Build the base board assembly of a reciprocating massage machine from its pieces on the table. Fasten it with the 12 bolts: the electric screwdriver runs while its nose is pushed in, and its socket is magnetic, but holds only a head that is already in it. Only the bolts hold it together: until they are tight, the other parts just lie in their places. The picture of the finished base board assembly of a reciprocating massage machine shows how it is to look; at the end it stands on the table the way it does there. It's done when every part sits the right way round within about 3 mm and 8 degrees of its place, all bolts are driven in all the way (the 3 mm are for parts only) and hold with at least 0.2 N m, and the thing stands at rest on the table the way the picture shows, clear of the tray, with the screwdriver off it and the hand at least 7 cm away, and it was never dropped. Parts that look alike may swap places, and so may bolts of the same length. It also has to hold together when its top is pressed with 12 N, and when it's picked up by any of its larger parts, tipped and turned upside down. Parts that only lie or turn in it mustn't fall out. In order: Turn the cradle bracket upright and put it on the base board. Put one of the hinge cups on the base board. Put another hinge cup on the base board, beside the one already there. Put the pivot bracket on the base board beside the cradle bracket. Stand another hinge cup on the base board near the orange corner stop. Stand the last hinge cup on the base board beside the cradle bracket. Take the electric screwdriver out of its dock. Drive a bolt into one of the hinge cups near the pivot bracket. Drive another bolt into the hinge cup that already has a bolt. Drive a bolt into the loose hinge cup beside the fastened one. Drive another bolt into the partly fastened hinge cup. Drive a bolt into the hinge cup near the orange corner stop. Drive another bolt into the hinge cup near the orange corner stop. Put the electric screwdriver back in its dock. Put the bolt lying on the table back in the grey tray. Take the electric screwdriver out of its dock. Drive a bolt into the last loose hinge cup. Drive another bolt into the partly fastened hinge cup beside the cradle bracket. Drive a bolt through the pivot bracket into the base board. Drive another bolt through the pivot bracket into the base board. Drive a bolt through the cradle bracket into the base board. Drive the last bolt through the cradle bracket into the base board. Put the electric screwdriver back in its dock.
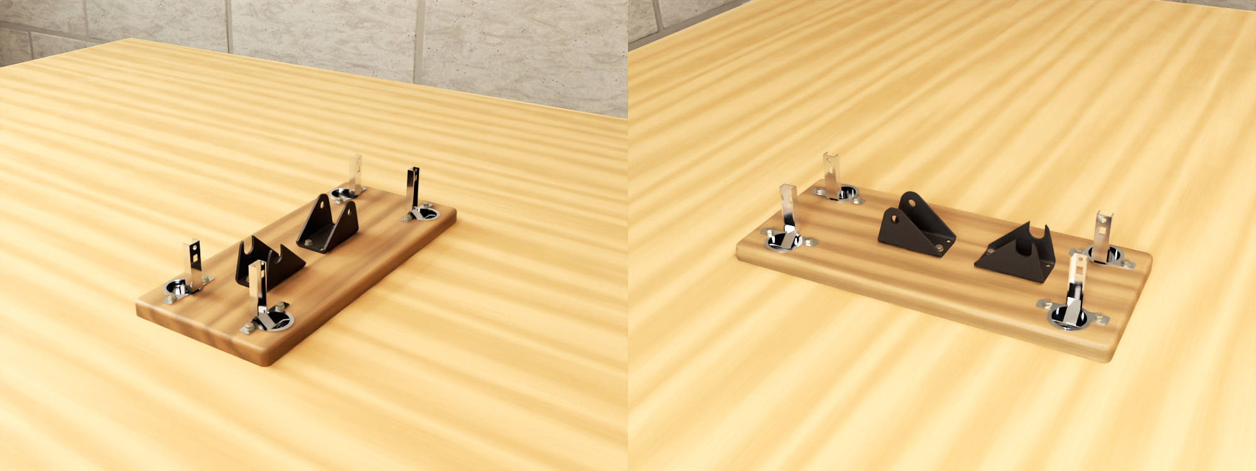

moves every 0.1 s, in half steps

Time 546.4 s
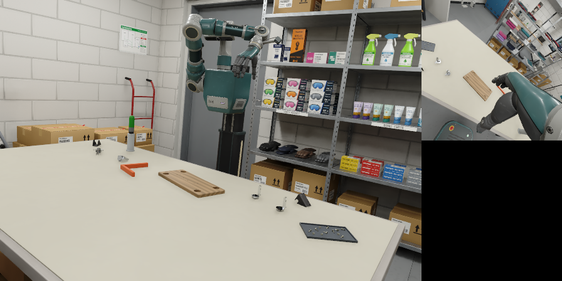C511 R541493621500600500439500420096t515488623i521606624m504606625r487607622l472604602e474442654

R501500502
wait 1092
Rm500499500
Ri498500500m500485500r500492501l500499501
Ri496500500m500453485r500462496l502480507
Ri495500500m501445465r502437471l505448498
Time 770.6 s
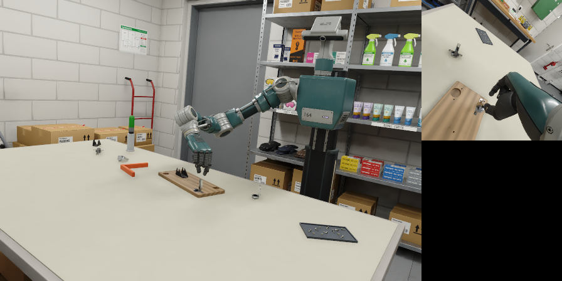C511 R500587544502600495562495421010t515529624i515564625m506543574r490540566l479539560e518554634

R527498482 B500483500
R530498479 B500483500
R530498479 B500484500
R529498481 B500484500
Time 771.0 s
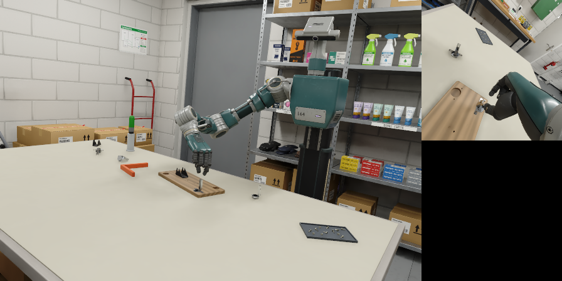C511 R500587544502600495562495421010t515529624i515564625m506543574r490540566l479539560e513555636

R527498482 B500484500
R527498482 B500485500
R525500483 B500486500
R525498483 B500486500
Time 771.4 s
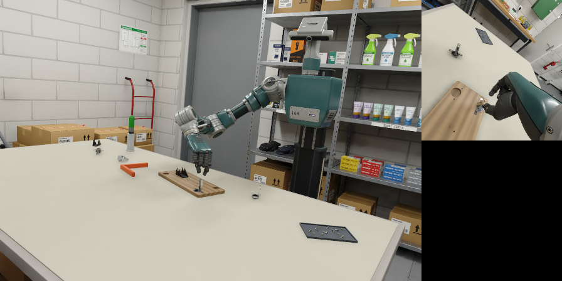C511 R500587544502600495562495421010t515529624i515564625m506543574r490540566l479539560e509556638

R523498484 B500486500
R522498486 B500487500
R521500487 B500489500
R519498488 B500490500
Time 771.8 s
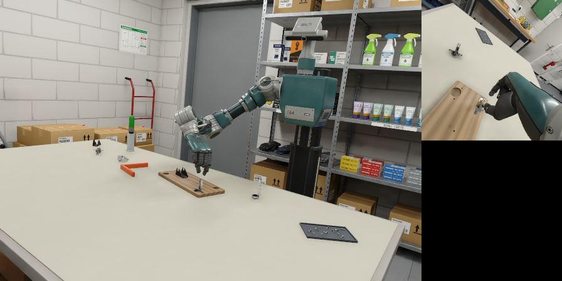C511 R500587544502600495561495421010t515529624i515564625m506543574r490540566l479539560e505557639

R517498489 B500491500
R516498491 B500492500
R515500494 B500493500
R513500495 B500494500
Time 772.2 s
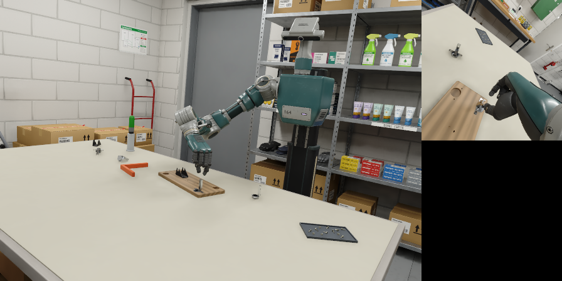C511 R500587544503600495562494421010t515529624i515564625m506543574r490540566l479539560e503558640

R509500496 B500496500
R506498498 B500497499
R506498498
hold
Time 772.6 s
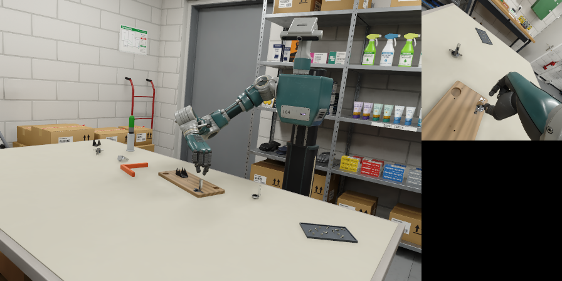C511 R499587545502600495561494421010t515529624i515564625m506543574r490540566l479539560e502558640

hold
hold
hold
hold
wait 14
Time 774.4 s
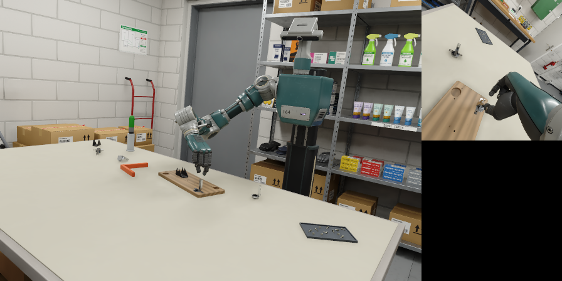C511 R500587545502600495561494421010t515529624i515564625m506543574r490540566l479539560e502558640

R509498501500494500500
R517498499500486500500
R532498499501474502500
R545498498501462502500i500501500
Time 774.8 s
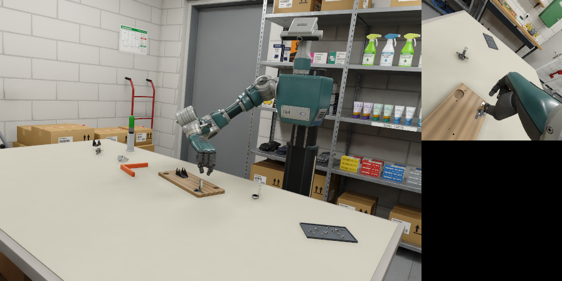C511 R504587545503600496572495431010t515529624i515564625m506543574r490540566l479539560e502558638

R554496499499454503500
R558496499501450502500
R558494499501448502500
R558494499500448500500
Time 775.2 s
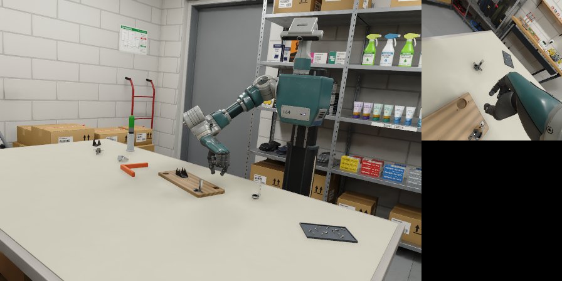C511 R516586544503600496593496463010t515529624i515565625m506543575r490540566l479539560e503557630

R558496499500448500500
R559496497501448502500
R560496498501448502500
R558496499501448502500e501478456
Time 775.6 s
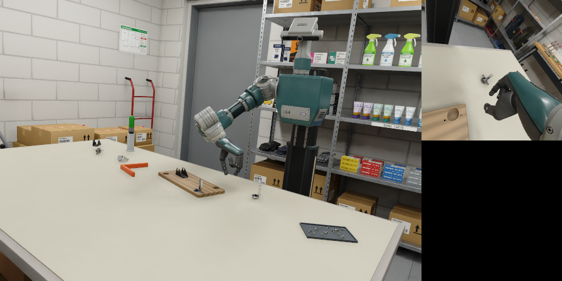C511 R527585544503600498600497497010t515529624i515565625m506544575r490540566l479539560e505556620

R558496499501448502500e492464456
R556494500501448502500e491460454
R558494499501450502500e497460451
R558496499501450502500e502458449
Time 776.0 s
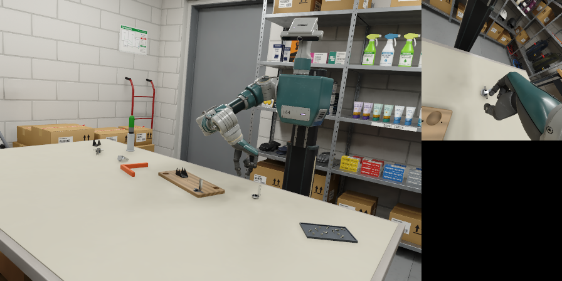C511 R541584544501600499591499540010t515529624i515565625m506544575r490540566l479539560e504548610

R560496498500448500500e505456446
R558496499500448500500e509454444
R554496499501450502500e515454444
R554496499501452502500e520454444
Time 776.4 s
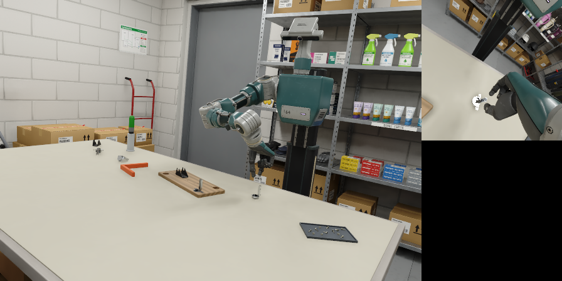C511 R553584544501600500569500572010t515529624i515565625m506544575r490540566l479539560e506538598

R546496500500462500500e518462455
R530498500500474500500
R515498500500486500500e508488483
hold
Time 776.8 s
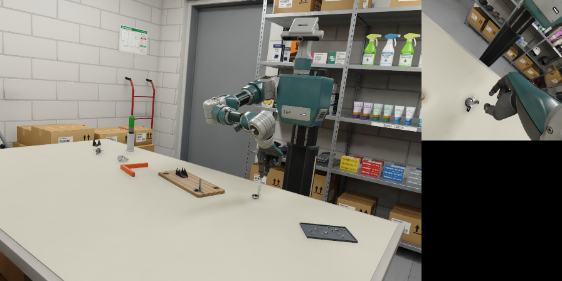C511 R558583544501600500556500583010t515529624i515565625m506544575r490540566l479539560e509533591

hold
R503500501
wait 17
R503506501
R499516503e500496500
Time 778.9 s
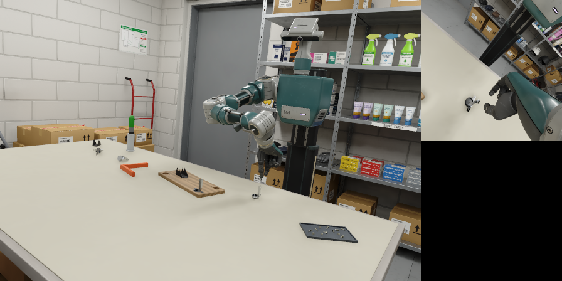C511 R558584544501600500556500583010t515529624i515565625m506544575r490540566l479539560e509533591

R495530504502498499500e499492498
R493540503504498498500
R495542504
R499540503
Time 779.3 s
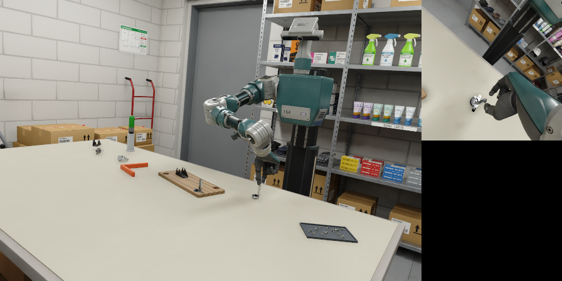C511 R557592544502600502555497583010t515529624i515565625m506544575r490540566l479539560e509534591

R501534502e506510499
R503524501
R503514501
R503508501
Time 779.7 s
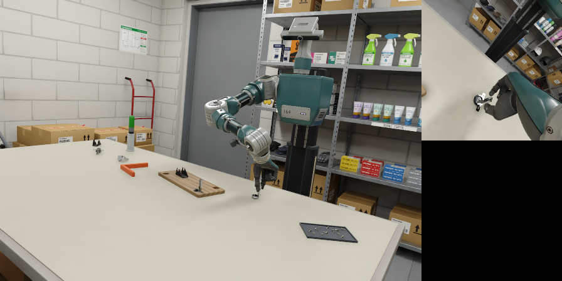C511 R557598545502600502555498584010t515529624i515565625m506544575r490540566l479539560e510535591

R503504501
hold
hold
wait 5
R500500500
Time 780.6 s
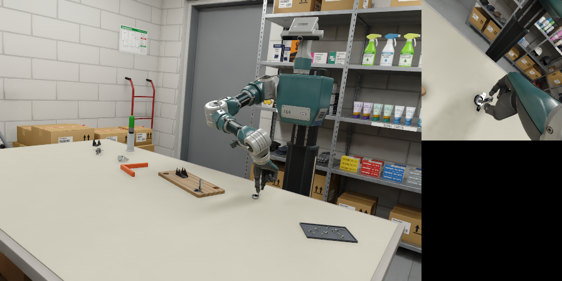C511 R557598545502600502555498584010t515529624i515565625m506544575r490540566l479539560e511536591

Rt500502500i500498500
Rt500504500i500496500
Rt500504500
Rt500504500i501496500
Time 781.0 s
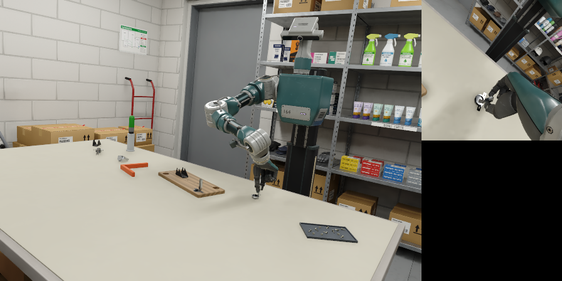C511 R556598545502600502555498584005t515533624i515561625m506544575r490540566l479539560e510536591

Rt500504500i501496500
Rt500504500i501496500
Rt500504500i500496500
Rt500502499i500498499
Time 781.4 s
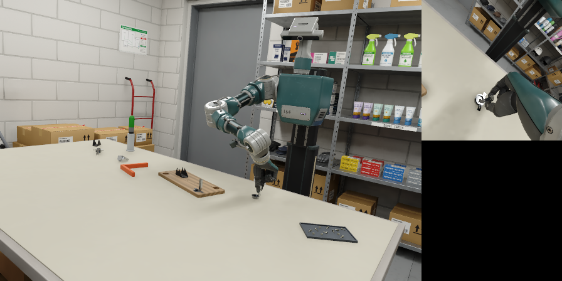C511 R556598545502600502555498583001t515535625i516559626m506544575r490540566l479539560e510536591

Rt500506498i500494498m500500497r500500498l500500498
Rr500500497
Rt501507498i501493498m500500497l501500497
Rm500500497r500500497
Rt501507498i501494498m500500497r500500497l501500498
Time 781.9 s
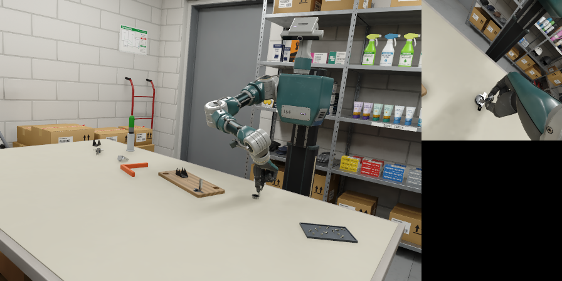C511 R556598545502600502555498584000t515535624i516558625m506544571r490540562l479539557e510536591

Rm500500497l500500498
Rm500500497r500500497l500500498
Rm500500497r500501498l500500498
Rm500500497r500501498l500501498
Rm500500497
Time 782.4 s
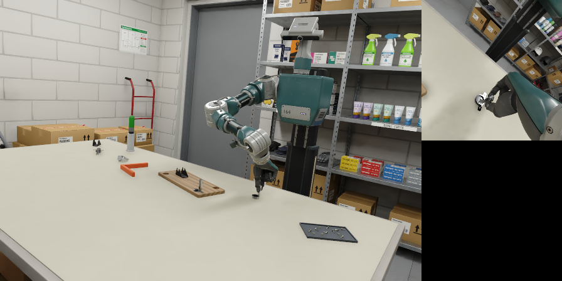C511 R556598545502600502555498584001t515535624i516558625m506544566r490541558l479540553e510536591

Rr500501499
Rl500501499
Rr500501499
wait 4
R503494501
R503482501
